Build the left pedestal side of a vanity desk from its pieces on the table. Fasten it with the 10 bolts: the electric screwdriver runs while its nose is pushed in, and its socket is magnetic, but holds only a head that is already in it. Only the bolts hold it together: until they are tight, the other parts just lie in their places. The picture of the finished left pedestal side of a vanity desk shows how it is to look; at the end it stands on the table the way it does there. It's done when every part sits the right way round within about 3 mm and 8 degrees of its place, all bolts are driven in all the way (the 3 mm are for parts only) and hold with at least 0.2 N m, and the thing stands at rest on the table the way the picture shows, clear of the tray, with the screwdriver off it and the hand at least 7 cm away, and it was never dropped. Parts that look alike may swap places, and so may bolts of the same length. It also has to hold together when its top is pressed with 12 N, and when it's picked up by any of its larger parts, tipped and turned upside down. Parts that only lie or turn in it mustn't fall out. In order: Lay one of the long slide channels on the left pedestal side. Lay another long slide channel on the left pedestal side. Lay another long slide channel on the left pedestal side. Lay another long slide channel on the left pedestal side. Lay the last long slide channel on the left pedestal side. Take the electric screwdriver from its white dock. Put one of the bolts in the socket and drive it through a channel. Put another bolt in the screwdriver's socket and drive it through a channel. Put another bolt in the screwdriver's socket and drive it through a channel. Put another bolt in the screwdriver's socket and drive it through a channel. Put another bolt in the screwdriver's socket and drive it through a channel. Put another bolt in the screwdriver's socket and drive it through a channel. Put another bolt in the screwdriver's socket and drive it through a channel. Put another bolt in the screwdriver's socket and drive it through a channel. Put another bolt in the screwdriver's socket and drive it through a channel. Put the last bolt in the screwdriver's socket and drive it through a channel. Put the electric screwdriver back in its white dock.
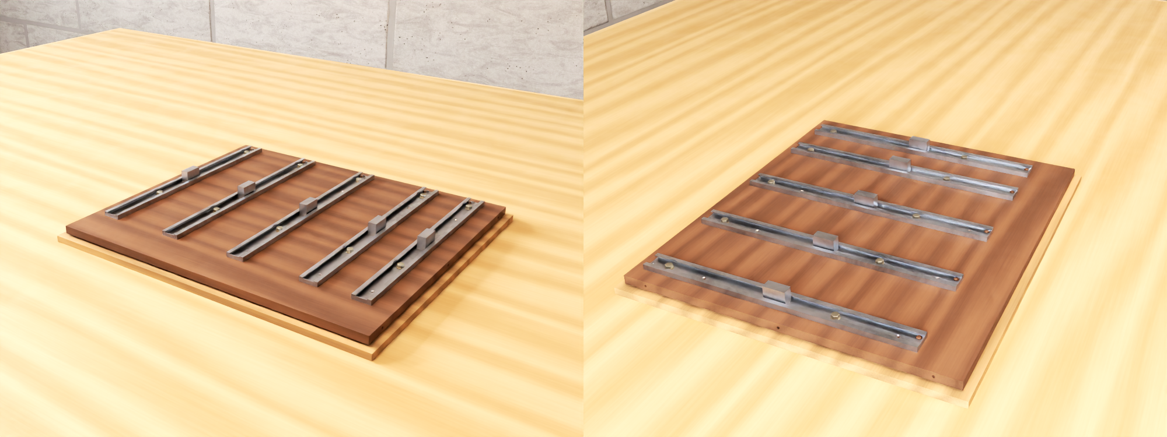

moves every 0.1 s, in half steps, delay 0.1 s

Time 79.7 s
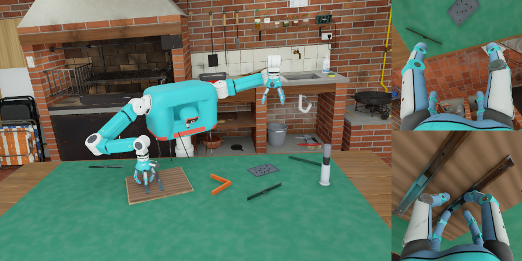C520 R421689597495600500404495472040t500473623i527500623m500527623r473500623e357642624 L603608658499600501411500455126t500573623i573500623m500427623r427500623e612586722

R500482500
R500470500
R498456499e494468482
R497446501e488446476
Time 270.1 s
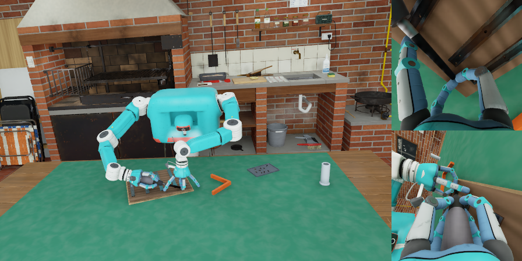C520 R438681578594533499469589534023t500484623i516500623m500519622r481500623e365645645 L470693579491600498473500596000t500506610i587500616m500494610r413500616e540630611

R504494506435472499500t498516492i481509490m492469479r533507478
R502494505427470498500t498516492i481509490m492469479r533507478
R503496503425470499500t498516492i481509490m492469479r533507478
R504496502425470499500t498516492i481509490m492469479r533507478
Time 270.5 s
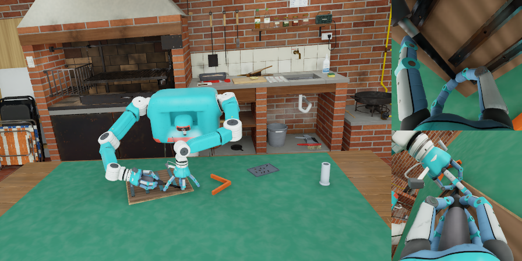C520 R438680579595533501468593483023t500483623i516500623m500519622r481500623e367648646 L470693579491600498473500596000t500506610i587500616m500494610r413500616e540630611

R502496501425470499500t498516492i481509490m492469479r533507478
R502496501426470500500t498516492i481509490m492469479r533507478
R502496501431470499500t498516491i481509489m492469478r533507477
R501496498442476500500t498516491i481509489m492469478r533508477
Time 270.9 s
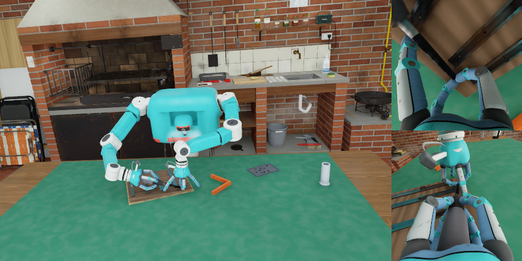C520 R438680578594534503476573436023t500483623i516500623m500519622r480500623e369651646 L470693579491600498473500596000t500506611i587500616m500494610r413500616e540630611

R498494499457482499500t498516492i481509490m492469479r533508478
R492492499477490499500t498516491i481509490m492469479r533508477
R488490497491496501500t498516491i481509490m492469479r533508477
R484490498t498516491i481509490m492469479r533508477
